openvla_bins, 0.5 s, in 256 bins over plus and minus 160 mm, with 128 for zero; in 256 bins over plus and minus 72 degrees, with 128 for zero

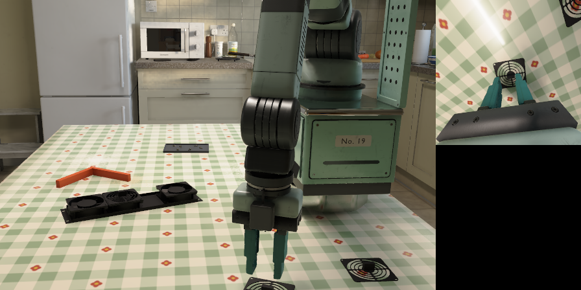R 72 184 696, -1 97 25, 95 9 -30, 31. Camera 400, 1 -97 -25

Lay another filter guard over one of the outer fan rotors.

133 129 124 128 129 128 84
